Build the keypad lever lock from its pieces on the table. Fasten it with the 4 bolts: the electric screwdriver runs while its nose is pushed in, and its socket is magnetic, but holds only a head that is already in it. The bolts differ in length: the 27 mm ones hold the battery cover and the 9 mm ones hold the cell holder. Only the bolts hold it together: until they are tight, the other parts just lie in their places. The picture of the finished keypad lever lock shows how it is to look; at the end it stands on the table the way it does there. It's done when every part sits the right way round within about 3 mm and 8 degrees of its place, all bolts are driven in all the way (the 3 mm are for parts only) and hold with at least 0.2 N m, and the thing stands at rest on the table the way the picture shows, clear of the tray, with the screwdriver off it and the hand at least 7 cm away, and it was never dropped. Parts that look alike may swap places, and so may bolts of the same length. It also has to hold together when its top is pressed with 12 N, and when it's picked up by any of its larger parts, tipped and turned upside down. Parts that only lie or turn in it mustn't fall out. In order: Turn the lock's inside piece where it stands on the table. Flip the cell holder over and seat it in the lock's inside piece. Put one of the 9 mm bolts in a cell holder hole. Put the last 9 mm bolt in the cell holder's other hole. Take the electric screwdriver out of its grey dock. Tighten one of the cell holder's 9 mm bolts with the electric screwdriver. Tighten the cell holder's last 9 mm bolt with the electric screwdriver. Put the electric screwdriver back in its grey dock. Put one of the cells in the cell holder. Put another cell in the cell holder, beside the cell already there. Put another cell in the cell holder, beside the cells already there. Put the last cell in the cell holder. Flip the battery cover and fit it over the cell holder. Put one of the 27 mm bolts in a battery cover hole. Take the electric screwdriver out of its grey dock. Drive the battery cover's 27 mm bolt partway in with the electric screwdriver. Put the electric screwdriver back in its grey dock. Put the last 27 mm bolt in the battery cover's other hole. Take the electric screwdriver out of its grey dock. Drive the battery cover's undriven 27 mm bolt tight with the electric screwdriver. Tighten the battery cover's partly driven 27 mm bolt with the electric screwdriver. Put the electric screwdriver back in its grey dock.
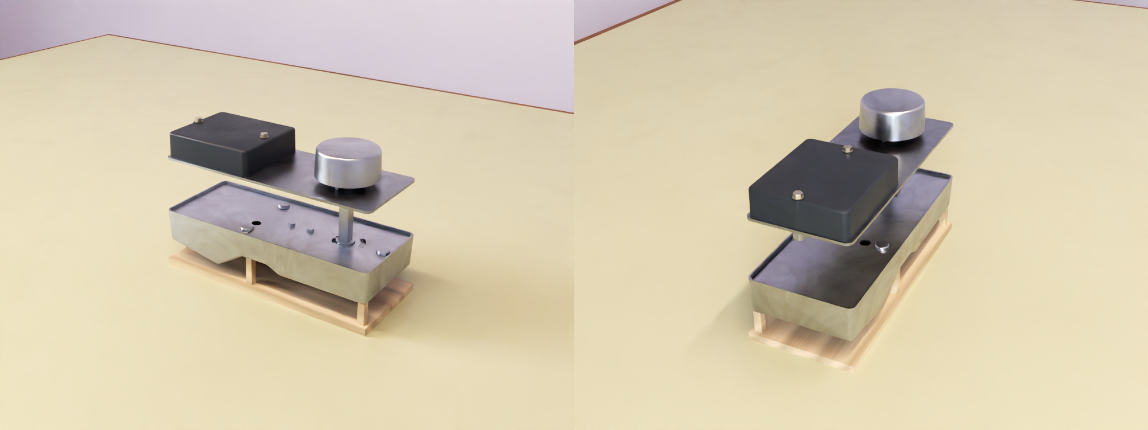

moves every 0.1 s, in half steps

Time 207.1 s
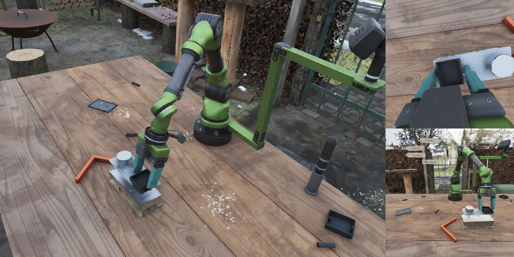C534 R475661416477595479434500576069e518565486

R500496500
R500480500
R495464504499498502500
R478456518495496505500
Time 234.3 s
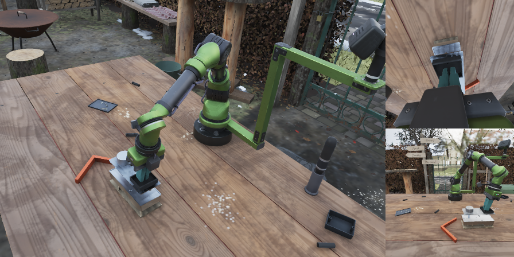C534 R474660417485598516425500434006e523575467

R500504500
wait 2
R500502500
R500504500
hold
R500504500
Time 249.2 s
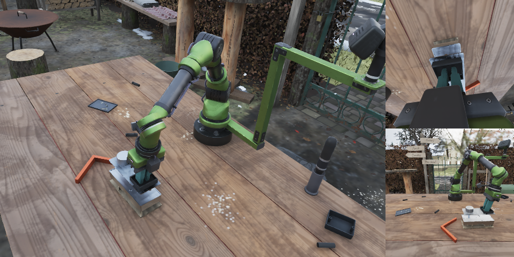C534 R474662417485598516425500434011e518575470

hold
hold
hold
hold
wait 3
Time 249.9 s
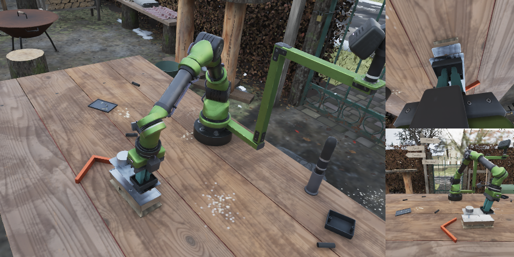C534 R474662417485598516425500434011e518575470

hold
hold
hold
hold
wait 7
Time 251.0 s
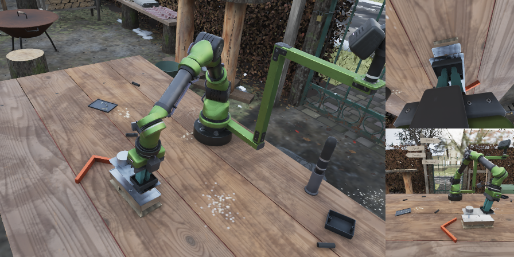C534 R474662417485598516425500434011e518575470

hold
hold
hold
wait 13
R501502502
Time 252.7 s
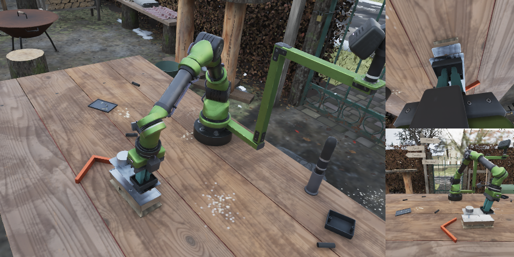C534 R474662417485598516425500434011e518575470

R501488502502502499500
R501474502499506498500
R501468502495518497500
R498474509495530495500
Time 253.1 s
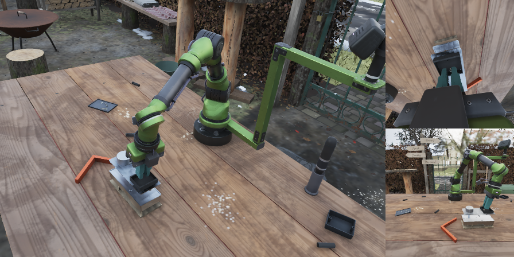C534 R474657418489598516419500442011e518574471

R494480516493536496500
R491482521493538496500
R488484526493538496500
R487486528491536496500
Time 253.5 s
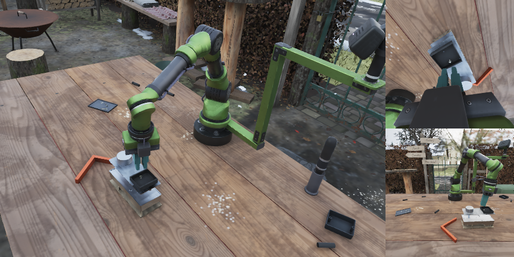C534 R472653423496599512406500467011e517571475

R486488533491536496500
R485490535491536498500
R481492538491538498500
R480492539491538498500
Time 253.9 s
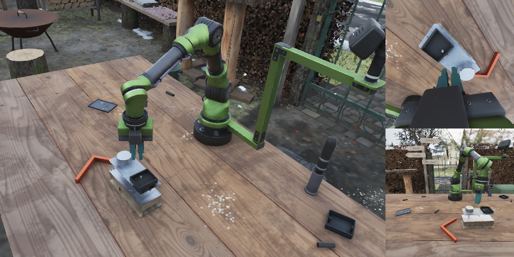C534 R468651431500600506400500495011e517567481

R480492541492536500500
R480494541490536501500
R479494543490536501500
R477494546492536502500
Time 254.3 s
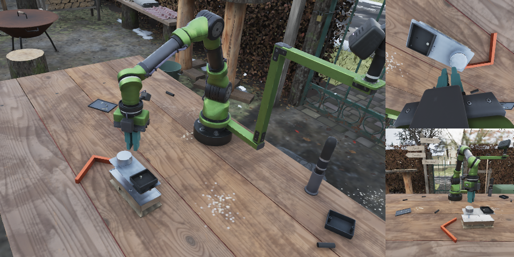C534 R464649440500600498403501522011e518564488

R475496546492538502500
R475498544490538503500
R473498547491536505500
R474498549493536504500
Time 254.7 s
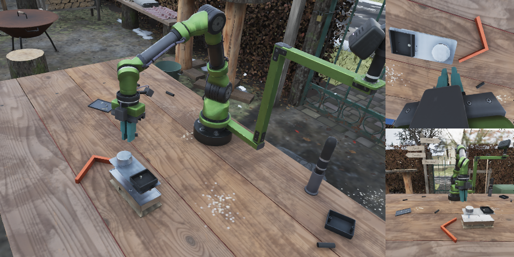C534 R458649450496600492413501549011e519561494

R472498549493538504500
R472498549493536506504
R474500549494536508500
R472500551494536508500
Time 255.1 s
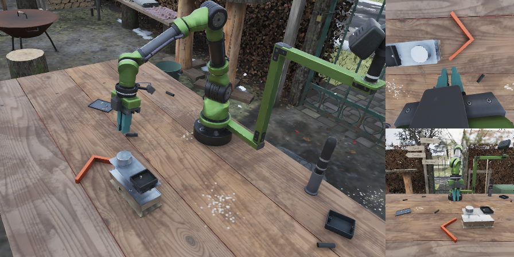C534 R452649461489599489430500571015e521560499

R471502552493536506500
R471502554494538508497
R471502554496538507500
R471500554496536507500
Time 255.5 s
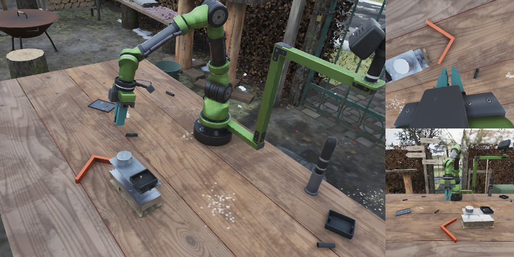C534 R446649472481597489453501588012e522558503

R470500556496536509500
R470502556498536509500
R470504556498538509500
R470504558498538509500
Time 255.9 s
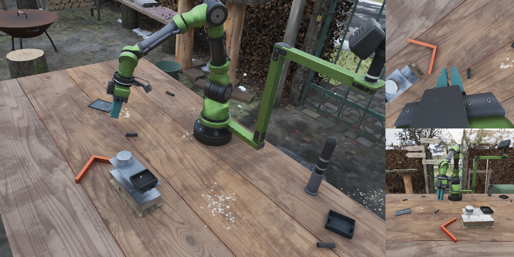C534 R439650485472596494479500598012e522558505

R472502557499536511500
R472502555499536511504e497502490
R472504555501536510500
R472506557503536510500
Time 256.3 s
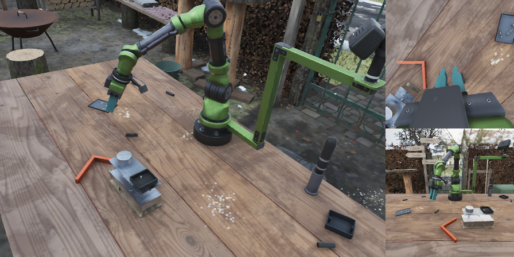C534 R433650497464593502507500600016e521558504

R473508559502538508497
R470508558500538508500
R472508557503536510500
R473508559505536509500
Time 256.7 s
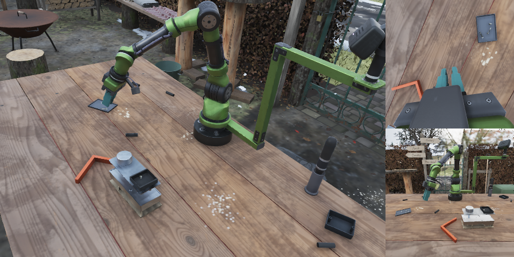C534 R427652510460591515534500594013e517560499

R472508557505538509500
R475508559505538509500
R477508558505536509500
R477510558506536509500
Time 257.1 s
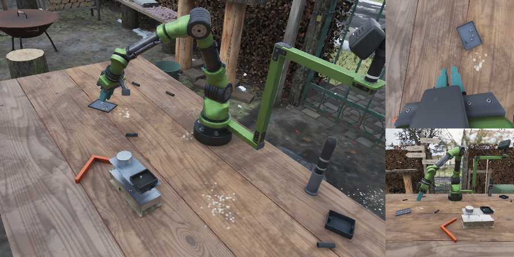C534 R422654521460588527557500582013e511565492

R476512556506536509500
R475512554506536507500
R478510556508538506500
R479512553508538506500
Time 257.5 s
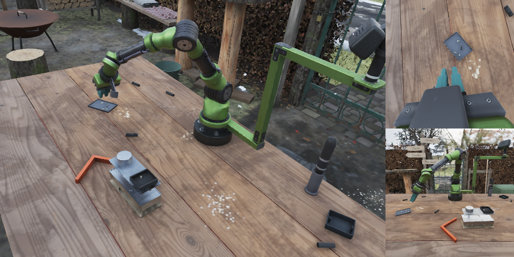C534 R416657535467584544580500560013e501573484

R479514553508536506500
R481514553508536506500
R481514553509536504500
R483516550509536504500
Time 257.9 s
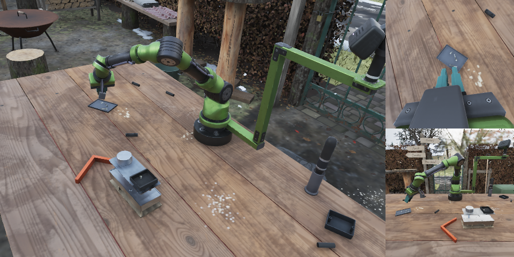C534 R411660547478580557593500536013e489584480

R484518546509536504500
R484518546509536504500
R485520545509538502500
R488522541511538501500
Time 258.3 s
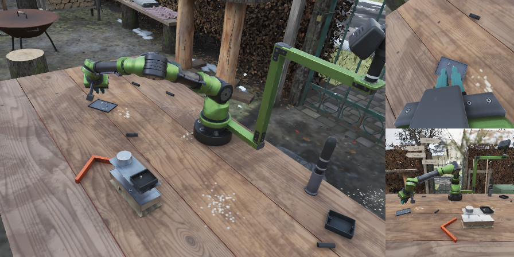C534 R408665557495575566600500508013e477598480

R490524538511536501500
R489524536508536500500
R491526534508536500500
R493528529510536497500
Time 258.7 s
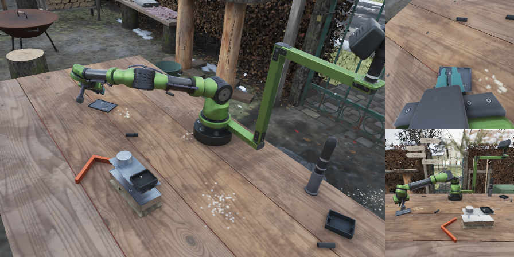C534 R406670564514570570598500480013e467613487

R494532524510536497500
R497534519510534497500
R501532512508530498500
R502526506506524498500
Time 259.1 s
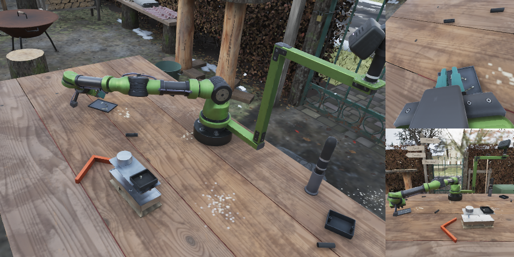C534 R406676568531566569591500459013e460627501

R501514502
R500504500500504500500
hold
hold
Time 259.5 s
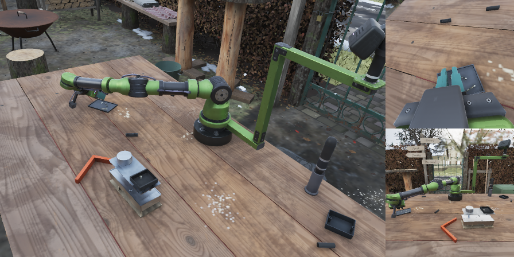C534 R406678568536565567588500453013e459631505

hold
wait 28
R500508500
R498518499
R498524499
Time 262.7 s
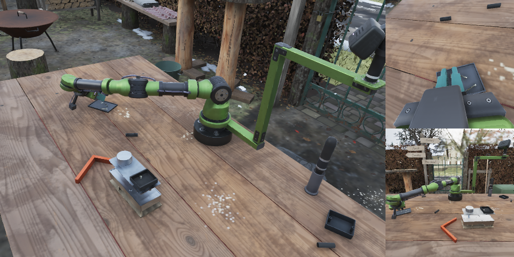C534 R405681568536565567588500453013e459632506

R498526501
R498522501
R500514500
R500506500
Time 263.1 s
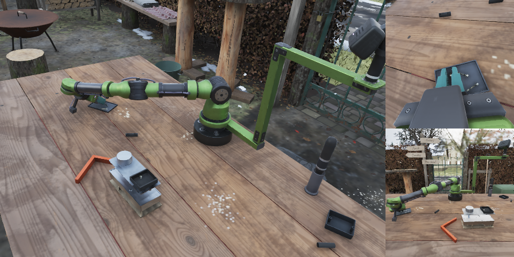C534 R405684568536564568588500453013e459634507

hold
hold
hold
hold
hold
hold
hold
R500504500500500500487
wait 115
R500498500
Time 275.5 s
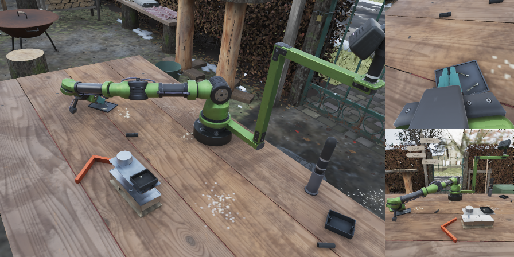C534 R405684568536564568588500453006e459635507

R499482498498498501500
R498460494496496501500
R499440480491490505500
R501432458485482506500
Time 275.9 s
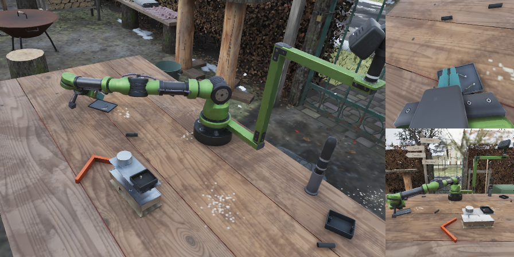C534 R405679567534566567590500455006e460627502

R503436435483480507500
R507444419483480507500
R511452410483480505500
R514460407483482505500
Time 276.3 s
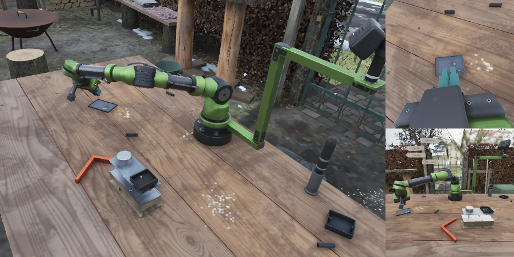C534 R406665552519576562595500470006e469610486

R516468406482482503500e550450447
R517472404484482502500
R521474401484484502500
R524476400484484502500
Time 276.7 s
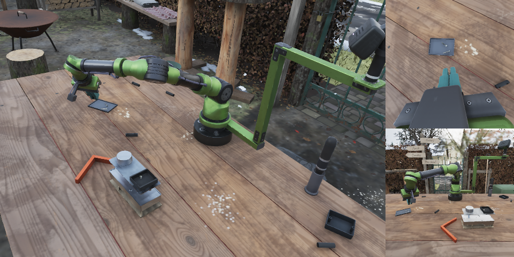C534 R410657528508585553599500485006e480599476

R527478401484484500500
R529480401485484500500
R531484402485484500500
R533486402485484500500
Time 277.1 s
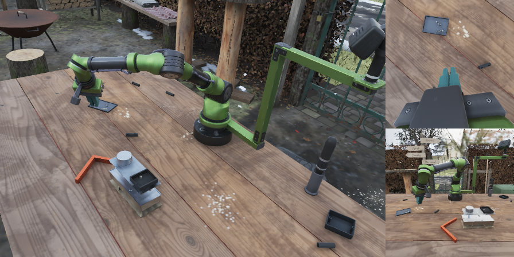C534 R417653506501590543600500498006e493590469

R536488403485484498500
R540490404485484498500
R542490403483484498500
R544490405485484498500
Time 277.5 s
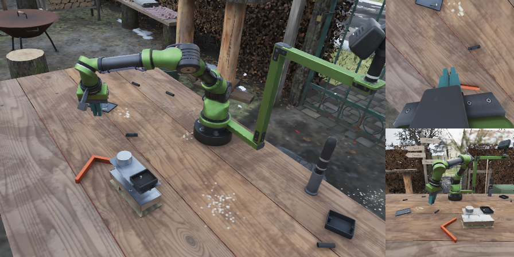C534 R425650485496595532599500511006e505583467

R547494406485484498500e549482491
R551496407484484496500
R552496409484484496500
R552496409484484496500
